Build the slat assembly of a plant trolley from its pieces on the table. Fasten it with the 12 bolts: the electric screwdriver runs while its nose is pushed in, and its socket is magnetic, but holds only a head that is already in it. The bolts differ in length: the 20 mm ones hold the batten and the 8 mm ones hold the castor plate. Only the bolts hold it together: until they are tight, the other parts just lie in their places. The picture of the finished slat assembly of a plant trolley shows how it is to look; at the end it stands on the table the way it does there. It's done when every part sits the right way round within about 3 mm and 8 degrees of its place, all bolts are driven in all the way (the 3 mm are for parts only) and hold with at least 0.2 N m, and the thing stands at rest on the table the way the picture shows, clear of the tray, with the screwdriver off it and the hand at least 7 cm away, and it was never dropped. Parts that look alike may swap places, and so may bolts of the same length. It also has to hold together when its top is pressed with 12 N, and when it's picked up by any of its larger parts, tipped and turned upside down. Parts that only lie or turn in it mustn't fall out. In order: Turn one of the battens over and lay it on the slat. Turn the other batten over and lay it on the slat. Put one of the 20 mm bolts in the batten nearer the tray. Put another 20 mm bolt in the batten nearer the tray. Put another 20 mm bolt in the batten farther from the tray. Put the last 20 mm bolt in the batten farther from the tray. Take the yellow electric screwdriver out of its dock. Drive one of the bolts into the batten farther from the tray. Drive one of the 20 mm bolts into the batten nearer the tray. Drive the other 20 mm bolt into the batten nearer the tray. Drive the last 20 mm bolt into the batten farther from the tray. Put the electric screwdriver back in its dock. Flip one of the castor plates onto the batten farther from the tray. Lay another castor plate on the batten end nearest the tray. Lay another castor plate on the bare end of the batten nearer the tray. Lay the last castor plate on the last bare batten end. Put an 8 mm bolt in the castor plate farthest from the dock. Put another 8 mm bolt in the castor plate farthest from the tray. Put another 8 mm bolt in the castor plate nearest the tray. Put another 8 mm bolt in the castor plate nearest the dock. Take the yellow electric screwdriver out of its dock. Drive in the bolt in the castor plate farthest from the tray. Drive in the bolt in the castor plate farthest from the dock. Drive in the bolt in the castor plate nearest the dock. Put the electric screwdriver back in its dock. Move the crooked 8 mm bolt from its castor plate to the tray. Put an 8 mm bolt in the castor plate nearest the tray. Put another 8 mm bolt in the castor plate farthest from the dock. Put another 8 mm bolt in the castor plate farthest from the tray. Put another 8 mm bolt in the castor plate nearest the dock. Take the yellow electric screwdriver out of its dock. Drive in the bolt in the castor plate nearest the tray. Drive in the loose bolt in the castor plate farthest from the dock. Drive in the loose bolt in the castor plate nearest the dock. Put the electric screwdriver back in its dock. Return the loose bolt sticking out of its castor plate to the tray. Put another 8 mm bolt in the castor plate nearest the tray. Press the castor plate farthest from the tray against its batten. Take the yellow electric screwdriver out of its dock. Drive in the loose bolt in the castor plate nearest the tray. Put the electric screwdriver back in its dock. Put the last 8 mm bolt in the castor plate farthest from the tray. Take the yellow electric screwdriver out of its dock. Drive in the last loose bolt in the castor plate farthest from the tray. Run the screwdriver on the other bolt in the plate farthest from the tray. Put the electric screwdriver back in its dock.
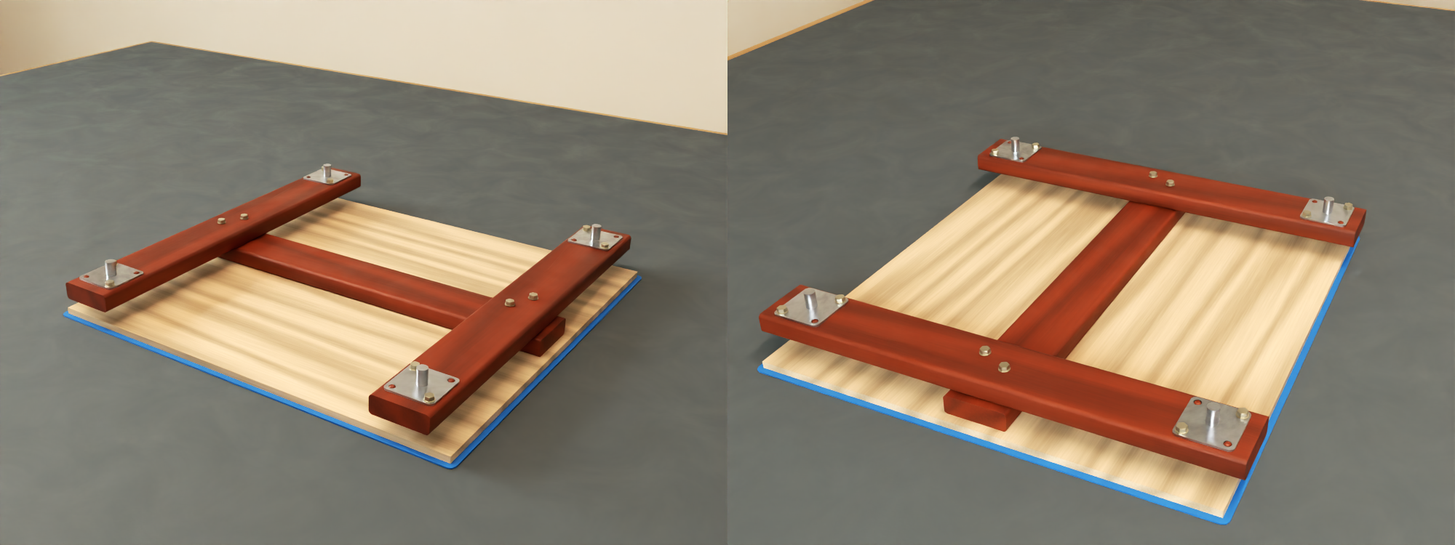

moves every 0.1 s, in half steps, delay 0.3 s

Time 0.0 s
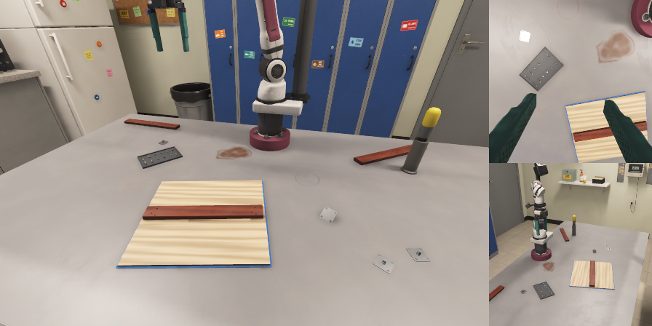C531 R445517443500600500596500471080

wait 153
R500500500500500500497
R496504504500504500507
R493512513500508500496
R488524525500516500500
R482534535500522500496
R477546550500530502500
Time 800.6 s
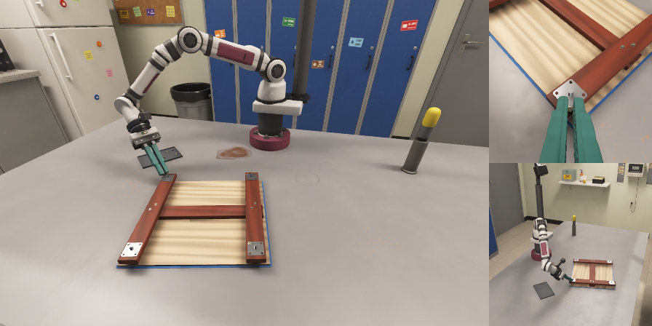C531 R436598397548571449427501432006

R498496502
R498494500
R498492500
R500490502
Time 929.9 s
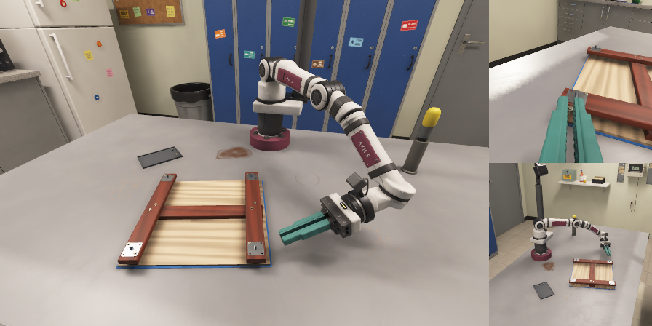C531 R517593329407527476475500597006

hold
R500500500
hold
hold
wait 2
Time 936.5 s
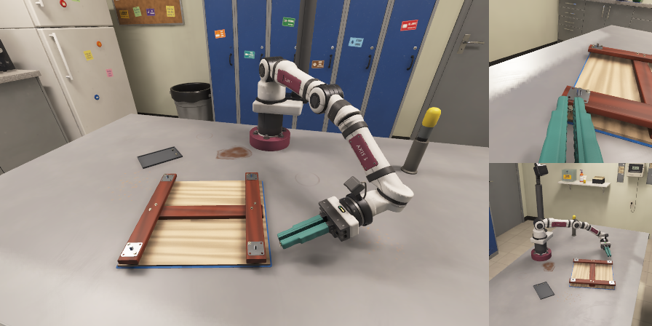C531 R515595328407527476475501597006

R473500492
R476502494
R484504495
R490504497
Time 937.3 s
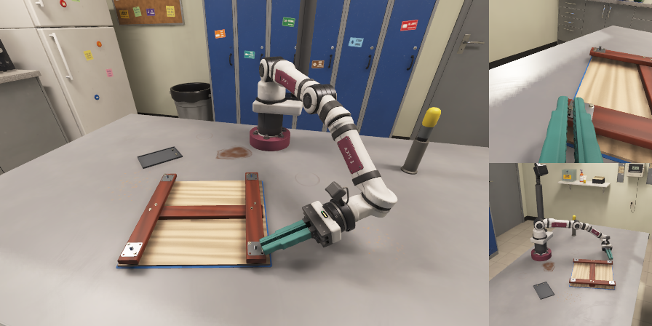C531 R507596325407527476475501597006

R500502500
R500504500
hold
R500502500
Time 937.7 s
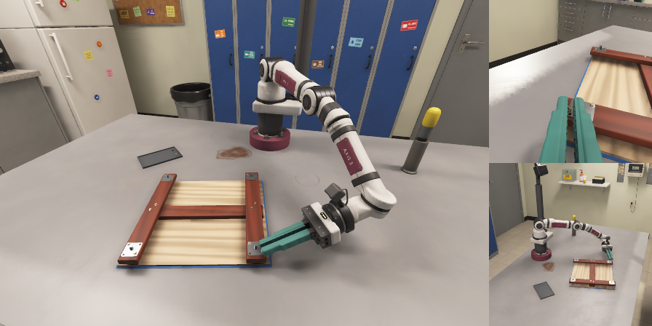C531 R507596325407527476475501597006

R500502500
R500502500
hold
hold
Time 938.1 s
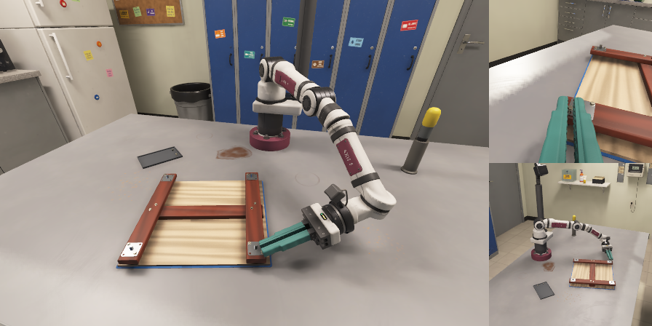C531 R507597325407527476475501597006

hold
hold
hold
hold
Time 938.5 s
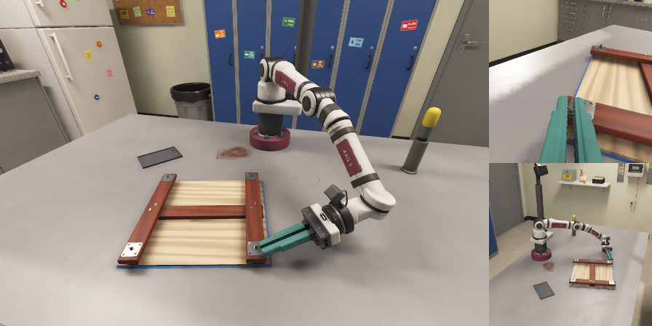C531 R507597325407527476475501597006

hold
hold
hold
hold
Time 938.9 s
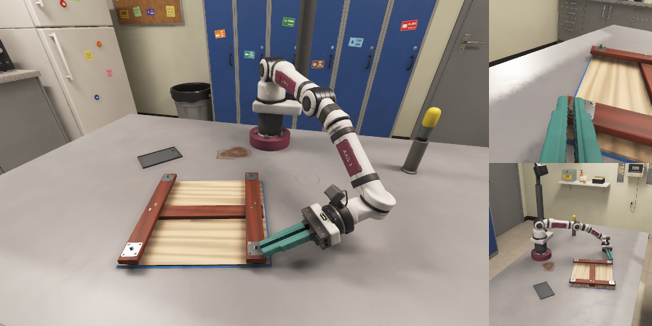C531 R507597325407527476475501597006

hold
hold
hold
hold
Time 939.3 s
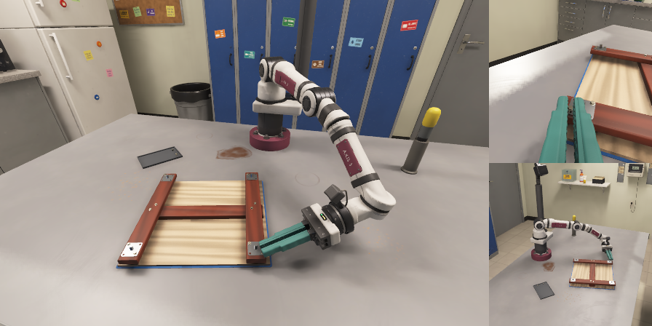C531 R507597325407527476475501597006

hold
R498502500
R498504500
R498504500
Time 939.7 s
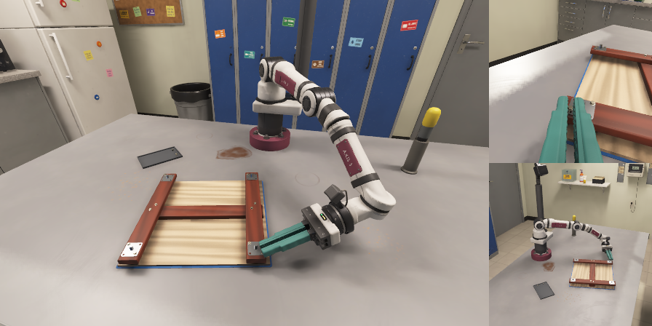C531 R507597325407527476475501597006

R498504500
hold
R498502502
hold
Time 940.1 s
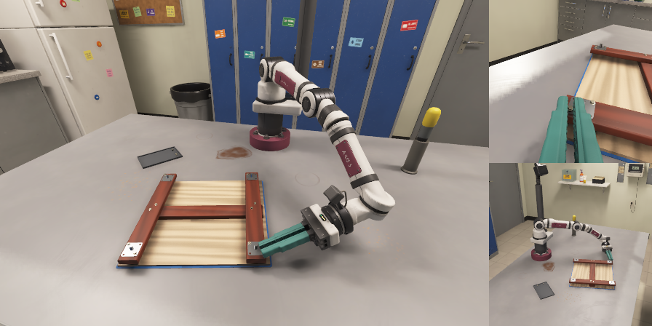C531 R506598325407527476475501597006

R498502504500500500500
R500502502
hold
R502502500
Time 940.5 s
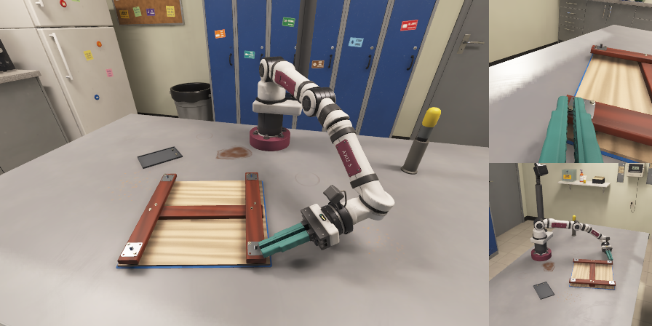C531 R506598325407527476475501597006

R502502498
R502502500
hold
R502500502
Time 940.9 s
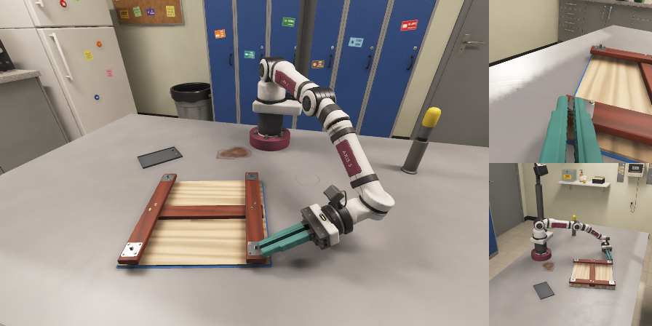C531 R507598326407527476475501597006

hold
R502502502
hold
hold
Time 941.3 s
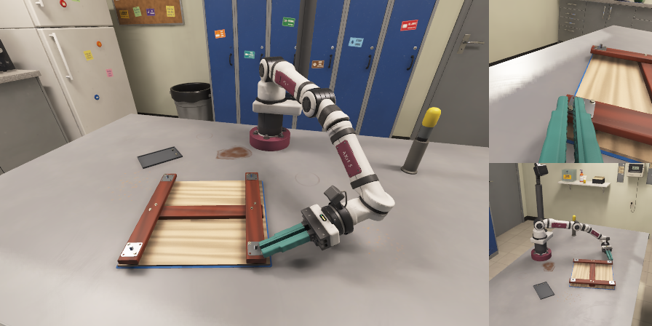C531 R507598326407527476475501597006

hold
R502502502502500496500
R500502502503500492500
R500502500503500488500
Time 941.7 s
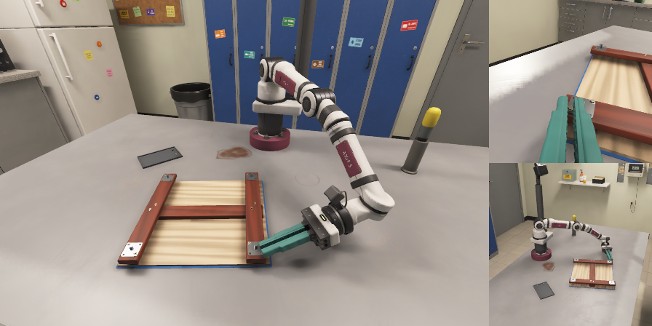C531 R507598326407527476475501597006

R498502500503500488500
R500502500503500490500
R500502500
R500502500502500496500
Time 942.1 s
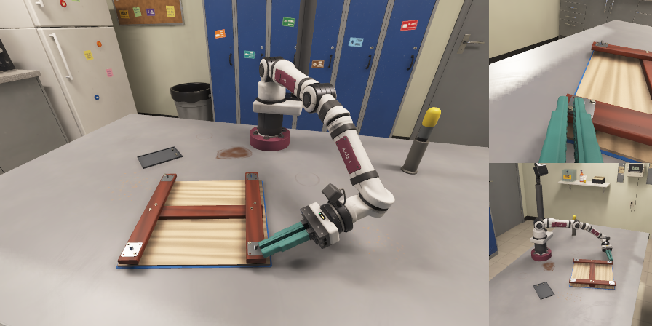C531 R506598325408532476475501597006

hold
hold
hold
hold
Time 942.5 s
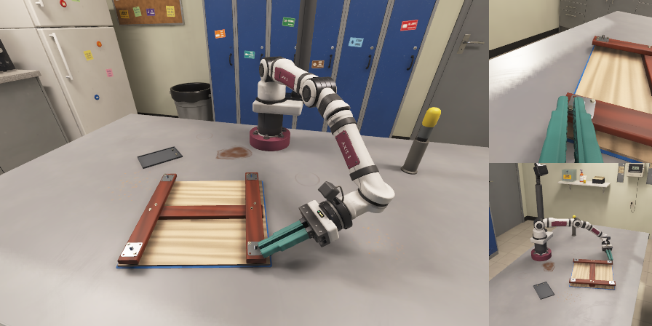C531 R506598325410537476475501597006

hold
hold
hold
hold
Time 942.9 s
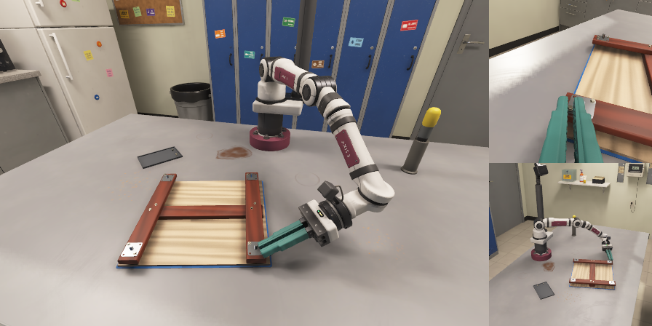C531 R506598325410537476475501597006

hold
hold
hold
hold
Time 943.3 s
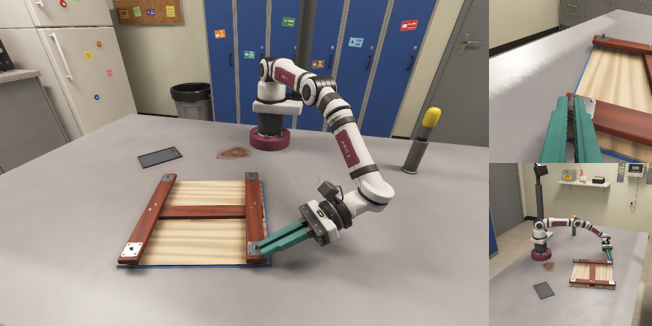C531 R506598325410537476475501597006

hold
R500502500500500500514
R500502500500500500506
hold
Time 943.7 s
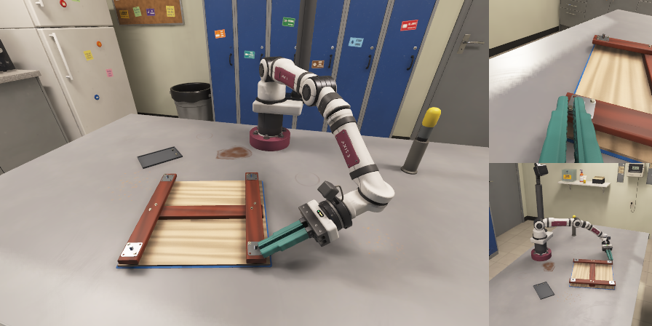C531 R506598325410537476475501597006

hold
hold
hold
R500498500
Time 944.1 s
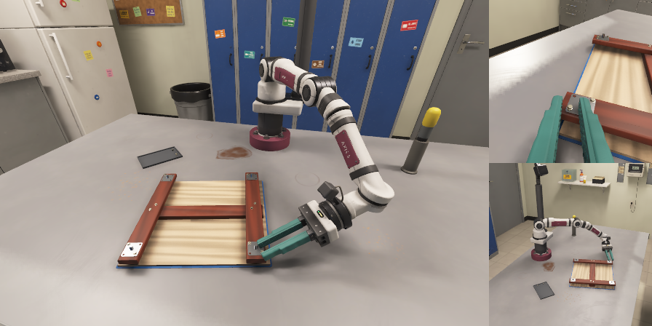C531 R506598325410537477475501597013

R500494500
R504490502500500502500
R514486505498500504504
R529484508499500508500
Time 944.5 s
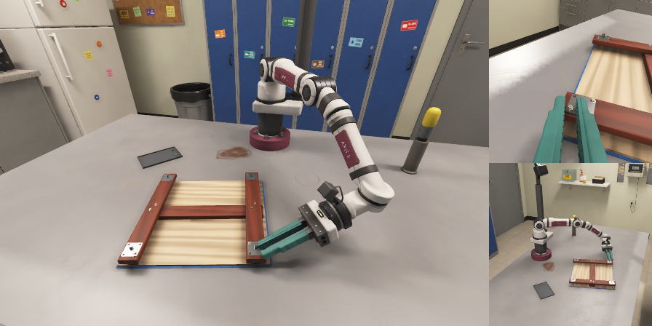C531 R506598325410537476475501597012

R543486511497502510500
R545488513497502512500
R535492510499500510500
R520496505498500506500
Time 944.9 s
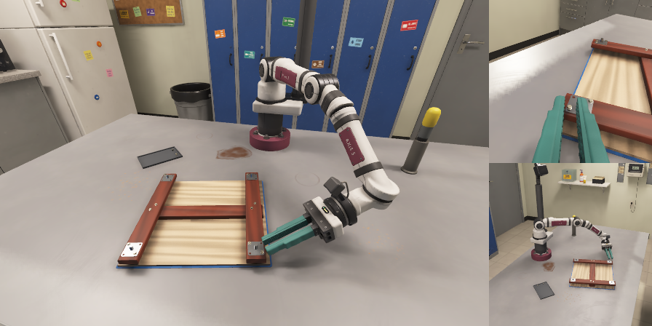C531 R510595326409534476475501597016

R508498501
R502500502500500500503
hold
hold
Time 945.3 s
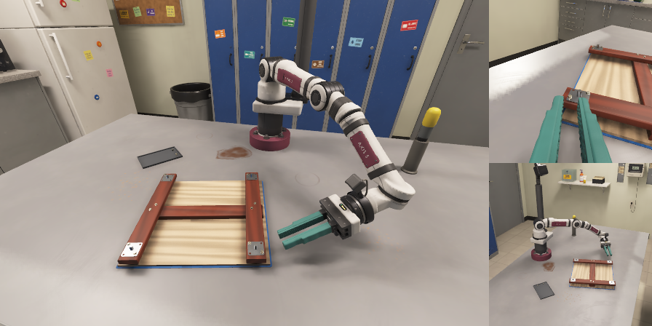C531 R517593328407528476475501597016

R500500500500500500495
hold
hold
hold
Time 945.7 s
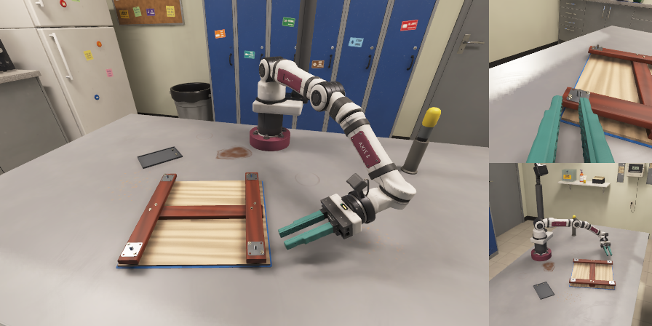C531 R517593328407528476475501597019

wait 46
R498500504
R495502508500502498500
R487500515498504496500
R481500519498506494500
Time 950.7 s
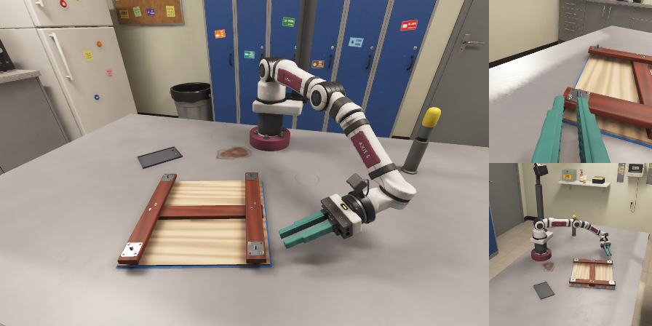C531 R517593328407528476475501597014

R472498530497510490500
R465498541497514486504
R458498553497516484500
R450498562497520482500
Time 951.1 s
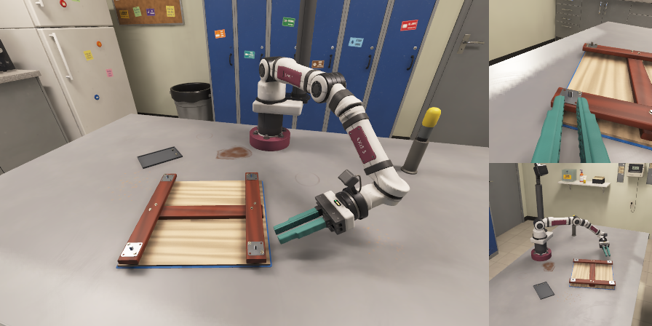C531 R513593333407531479479503598014

R443498572496522478497
R435496581496524476500
R434494585496526476500
R434494585496528474500
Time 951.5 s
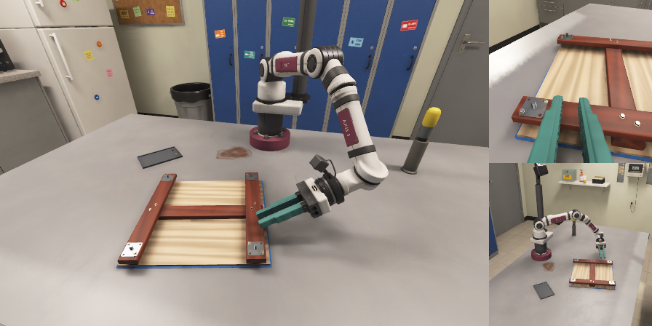C531 R503593346410543489492508599018

R434496587494528474500
R432498591494528474500
R428498593496530474500
R426498591496530472500
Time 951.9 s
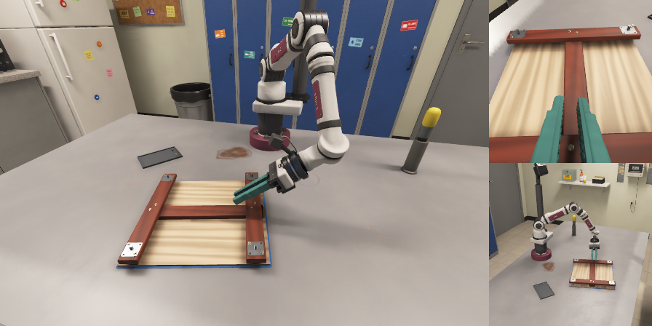C531 R491592362418557501509512599015

R428500589496528472500
R434502587496528474500
R436504587496528474500
R434504587494528474500
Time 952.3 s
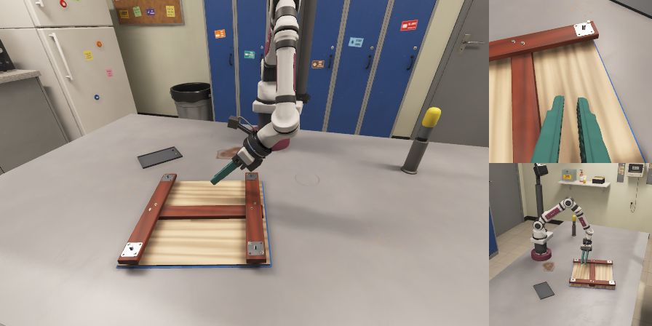C531 R474592383435574514534512593015

R434504587494526474500
R436502587494526474500
R436504585496528476500
R438506584496528476500
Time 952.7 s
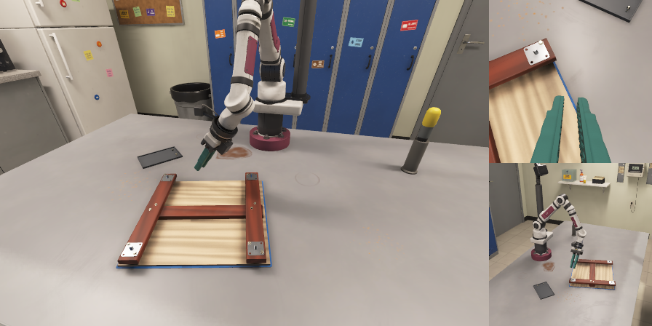C531 R460593402454586522553507584015

R436506587496526476500
R434506587494526476500
R436508585494526476500
R440510582495524478500
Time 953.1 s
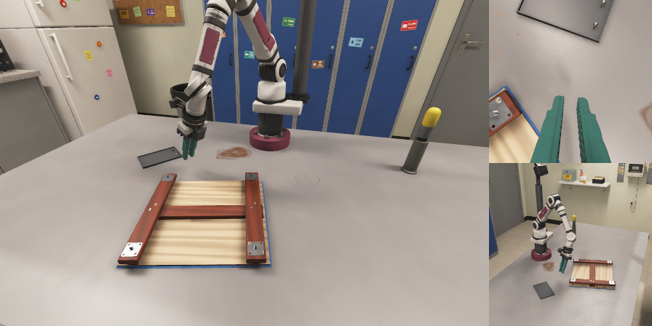C531 R449594418474593525568500573015

R445512572495520480500
R450514560495518482500
R461516545497514486500
R474518532497508492500
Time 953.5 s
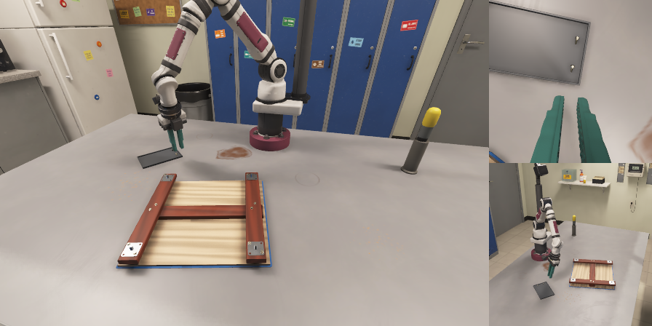C531 R436596436495597523580490560015

R485516519500504498500
R495512508500502500500
R498508502
hold
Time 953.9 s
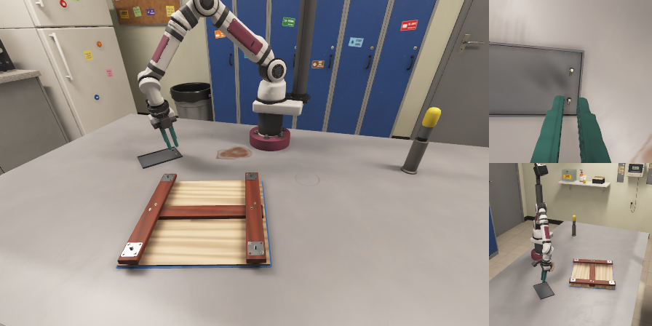C531 R430600445507598519583484553015

hold
hold
hold
hold
hold
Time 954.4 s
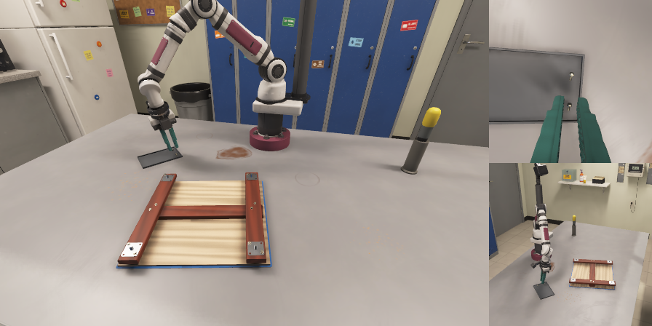C531 R429601445506598520584484552015

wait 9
R500500500500500500495
R502504500
R502508500
R504510498
R506512496500502500500
R506514496
R504514498
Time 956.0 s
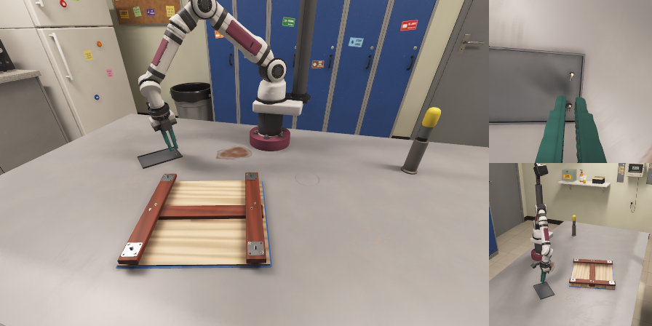C531 R430602445506598520584484552010

R502512500
R500510502
R500506502
R500504500
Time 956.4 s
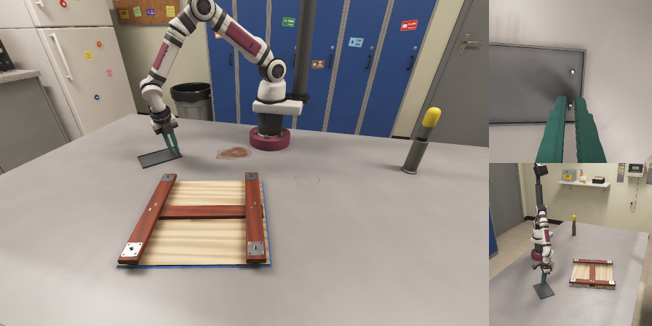C531 R430605444507598520584484552010

R500504500
R500504500
hold
hold
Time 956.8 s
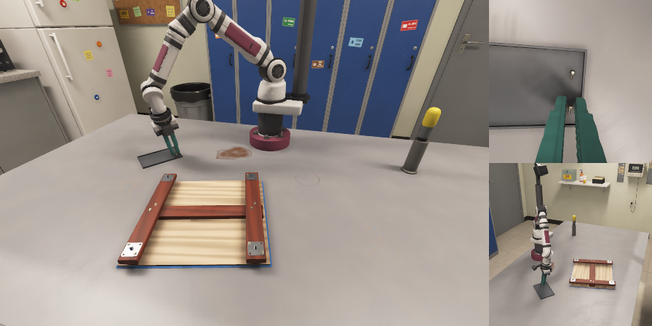C531 R430606445507598520584484552010

R500502500502500500490
hold
R500502500500500500500
hold
hold
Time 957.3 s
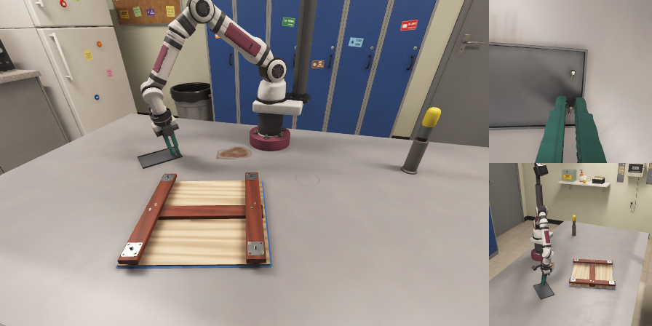C531 R430607445506598520584484551007

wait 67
R500498502
R500492500
R502484496
R509476489504498504500
R523470480509494507500
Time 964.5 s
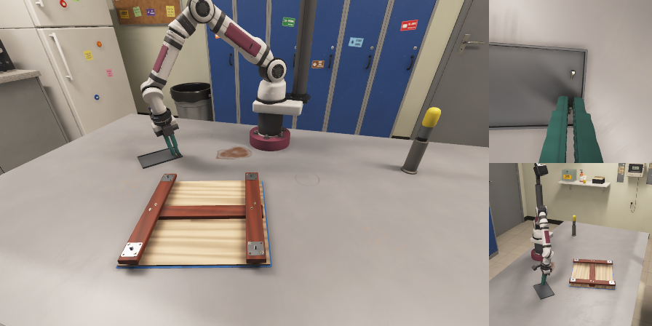C531 R430607445506598520584484551006

R534466470511492511500
R549470457515490515500
R566474445517488519500
R576480439518486523500
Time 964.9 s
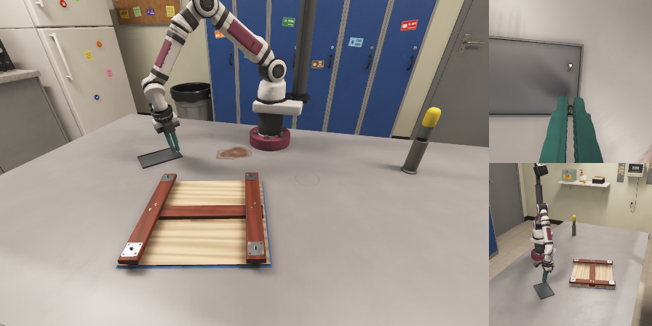C531 R434601441501597524583486553006

R578488435516484523500
R576492435516484523500
R574492439518484523500
R572490443518484525500
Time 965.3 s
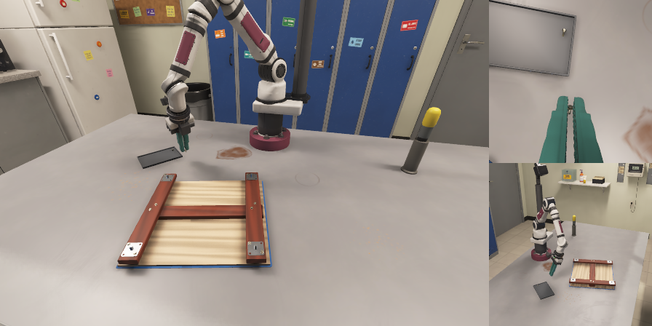C531 R448596430483592535580492560006

R574486445518484525500
R578484444518484525500
R582486444518484527500
R586488442520484529500
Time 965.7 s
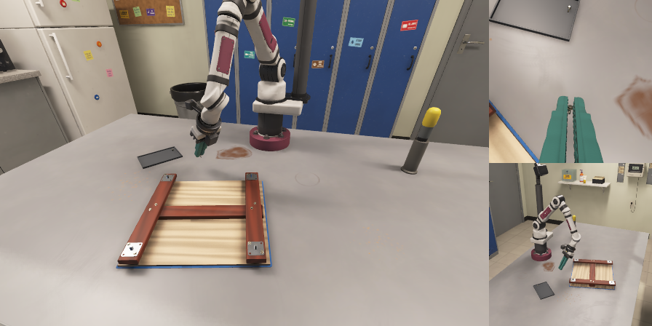C531 R461594418464583543573497568006

R588490442520484529500
R590494444520482527500
R592496446520482527500
R595498449520484529500
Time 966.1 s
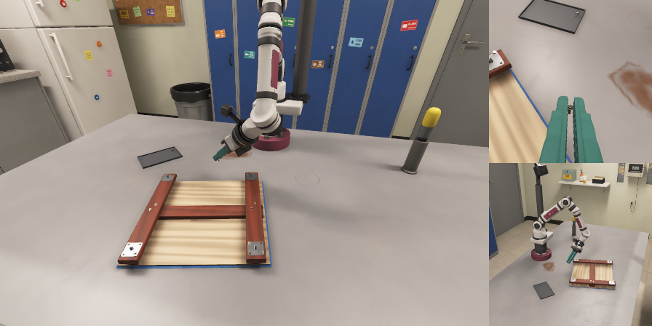C531 R481590404440564548563502578006

R595502453520484527500
R588510464516486523500
R572518475511490519500
R553522484509494513500
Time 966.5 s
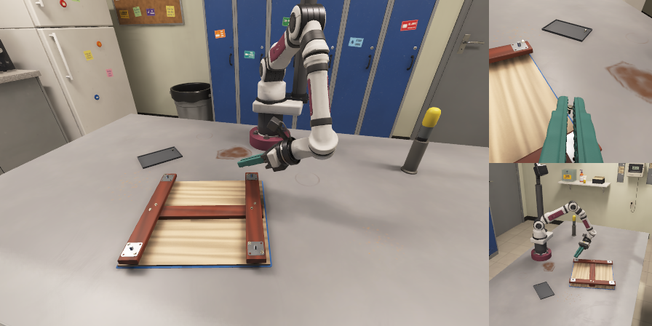C531 R498589394424545547553502585006

R533522490507496508500
R518520495504498504500
R506516498
R500512498
